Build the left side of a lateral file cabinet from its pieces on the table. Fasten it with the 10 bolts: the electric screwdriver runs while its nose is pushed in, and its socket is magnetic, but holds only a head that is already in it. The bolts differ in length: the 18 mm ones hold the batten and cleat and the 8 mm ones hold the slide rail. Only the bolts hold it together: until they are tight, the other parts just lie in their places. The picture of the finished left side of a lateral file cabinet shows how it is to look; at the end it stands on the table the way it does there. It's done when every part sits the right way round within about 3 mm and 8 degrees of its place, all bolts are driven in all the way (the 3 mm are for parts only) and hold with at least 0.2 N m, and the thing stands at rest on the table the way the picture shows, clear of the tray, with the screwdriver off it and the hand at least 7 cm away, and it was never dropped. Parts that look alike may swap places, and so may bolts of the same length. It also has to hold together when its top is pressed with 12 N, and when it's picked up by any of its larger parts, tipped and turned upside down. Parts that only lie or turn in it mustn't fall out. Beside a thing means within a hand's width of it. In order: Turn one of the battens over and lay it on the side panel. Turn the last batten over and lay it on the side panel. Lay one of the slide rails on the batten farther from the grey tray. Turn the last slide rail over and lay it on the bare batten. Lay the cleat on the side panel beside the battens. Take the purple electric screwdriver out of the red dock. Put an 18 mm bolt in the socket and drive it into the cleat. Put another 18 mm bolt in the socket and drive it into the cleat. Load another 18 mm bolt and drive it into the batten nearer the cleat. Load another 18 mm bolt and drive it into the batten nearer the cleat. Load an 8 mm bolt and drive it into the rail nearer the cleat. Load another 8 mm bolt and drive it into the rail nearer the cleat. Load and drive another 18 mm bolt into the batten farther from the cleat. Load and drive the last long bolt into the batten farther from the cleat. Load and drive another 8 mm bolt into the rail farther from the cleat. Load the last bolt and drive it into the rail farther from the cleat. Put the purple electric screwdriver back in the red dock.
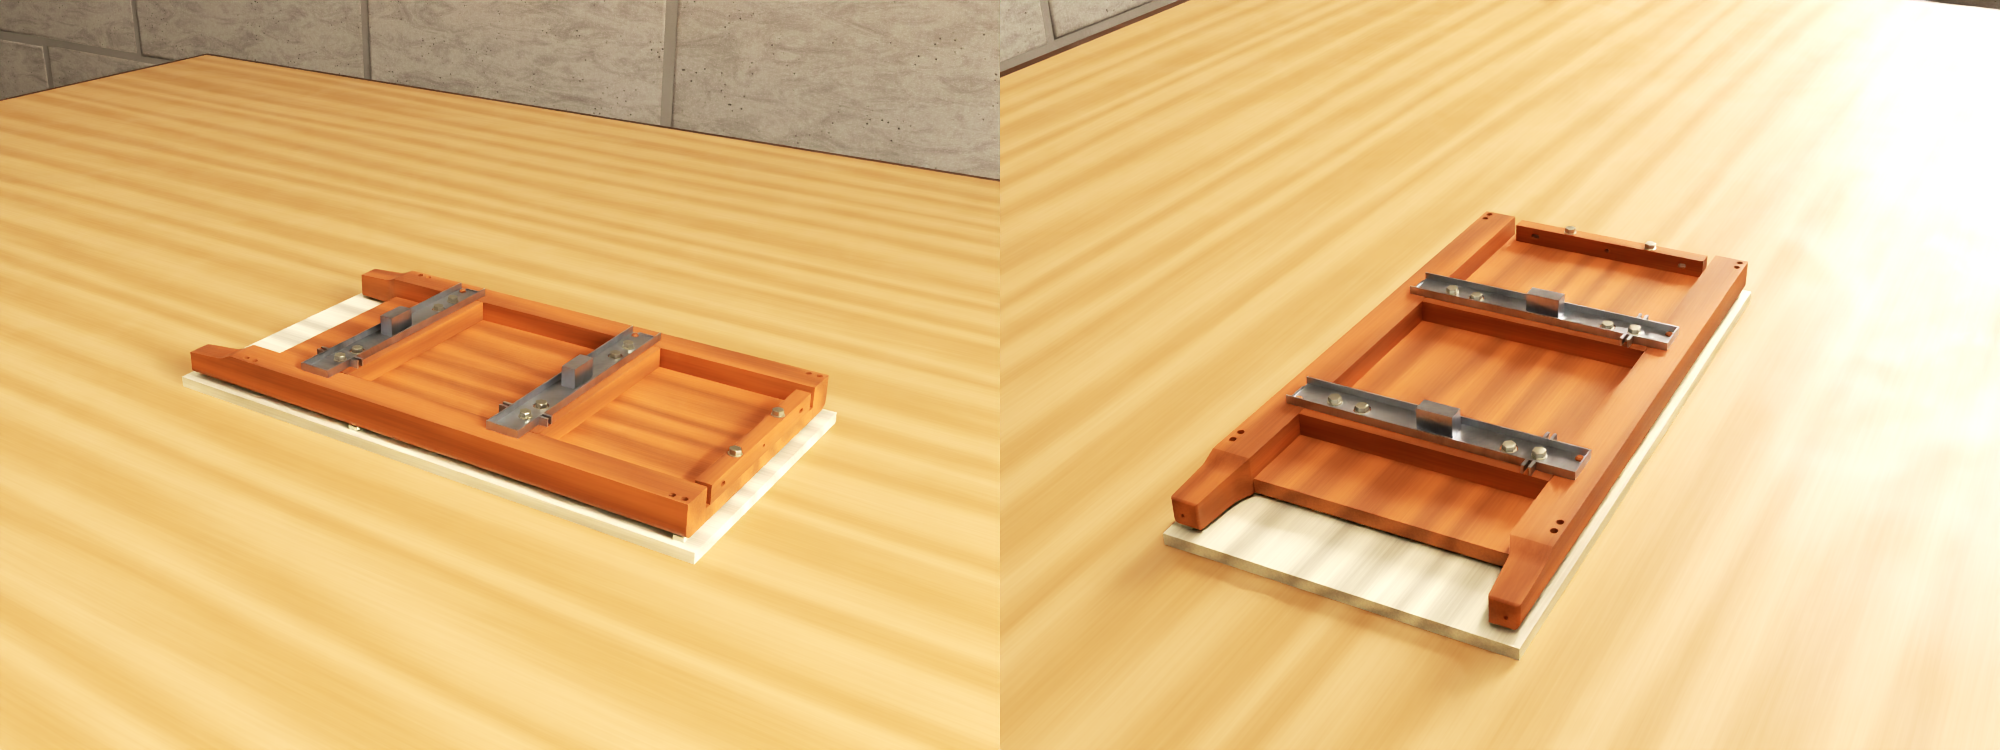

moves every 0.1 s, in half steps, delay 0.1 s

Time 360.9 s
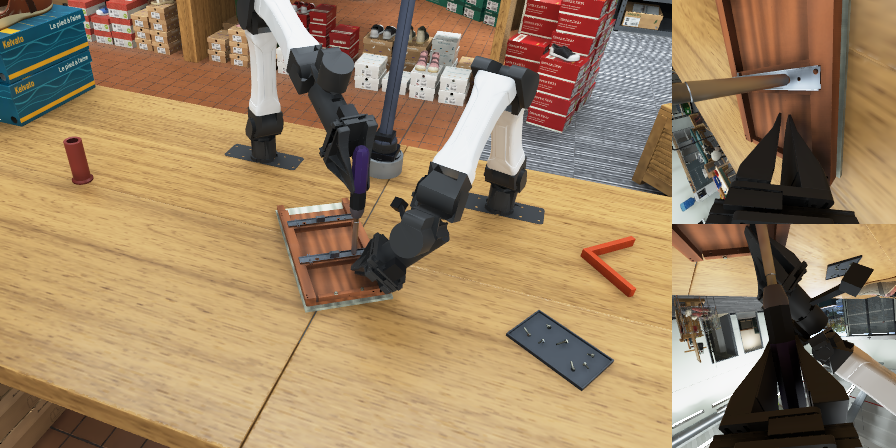C537 R516636460541540418590495542027 L512676449432573508573569494008

hold
R460648565
hold
hold
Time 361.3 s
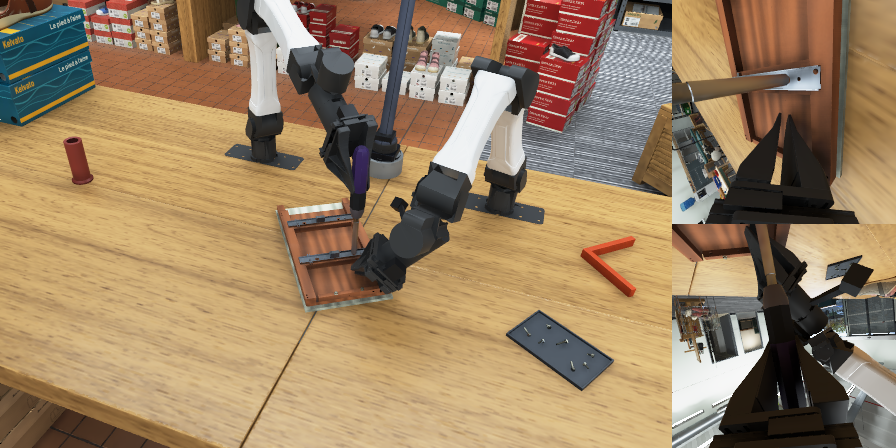C537 R516636460541540418590495542027 L512676449432573508573569494008

hold
hold
hold
hold
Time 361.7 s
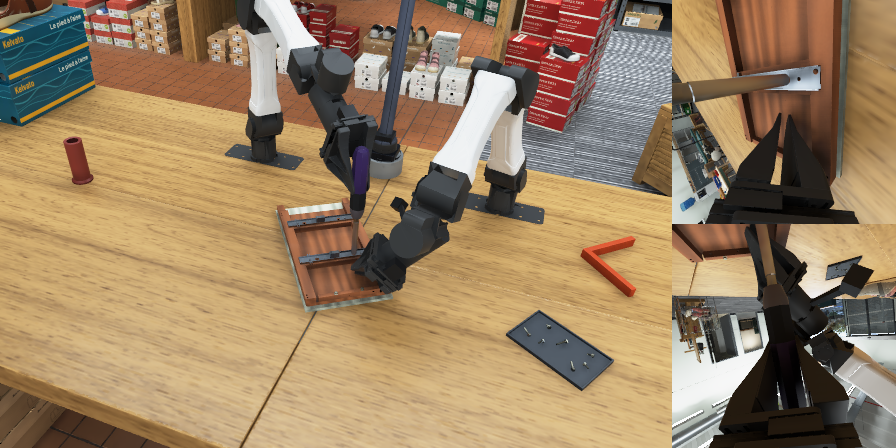C537 R516636460541540418590495542027 L512676449432573508573569494008

hold
R460648567
hold
hold
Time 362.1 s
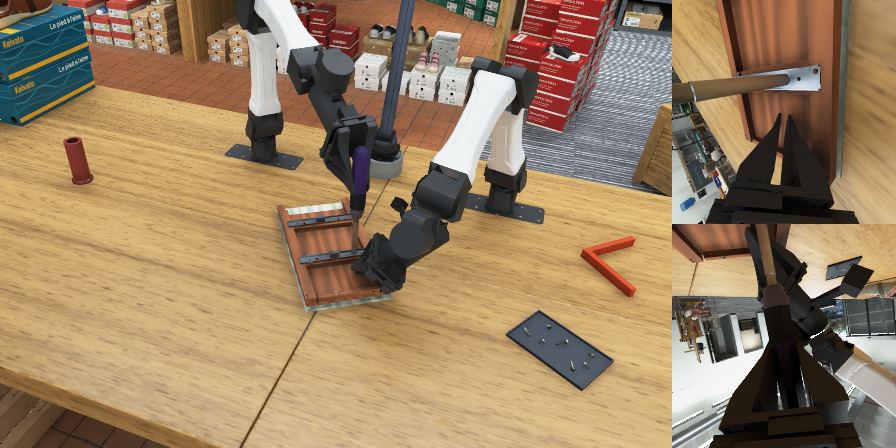C537 R516636460541540418590495543027 L512676449432573508573569494008

hold
hold
R460648565
hold
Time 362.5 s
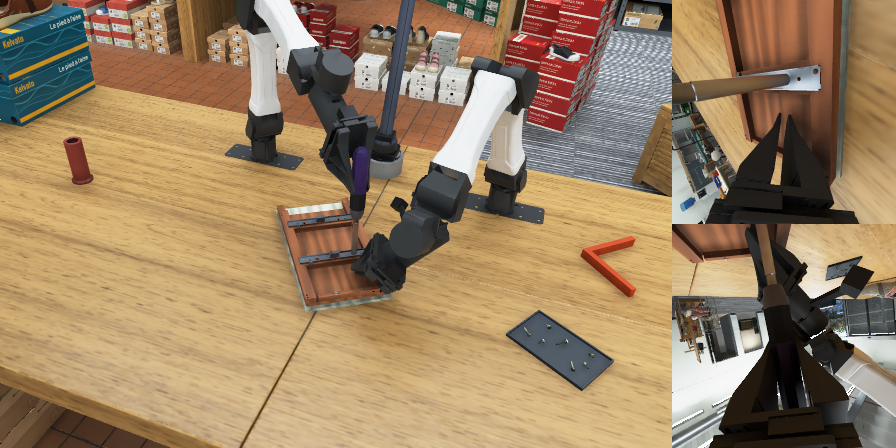C537 R516637460541540418590495542027 L512676449432573508573569494008

hold
R460646567
R458646568
hold
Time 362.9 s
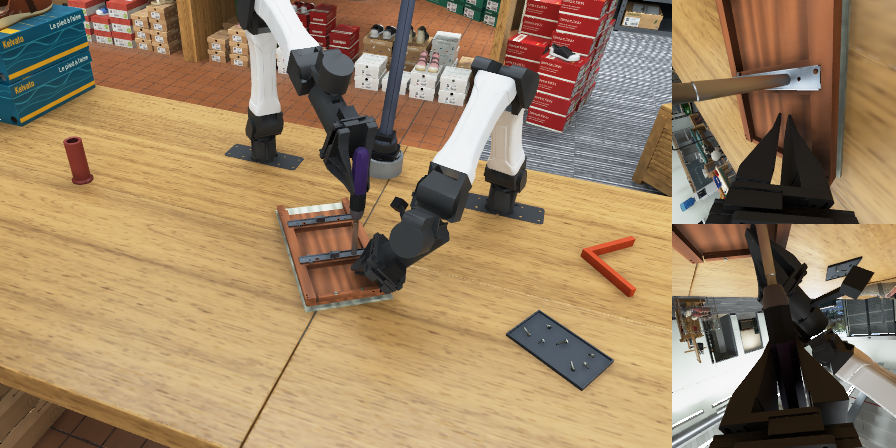C537 R516637460541540418590495542027 L512676449432573508573569494008

R461648569
hold
hold
hold
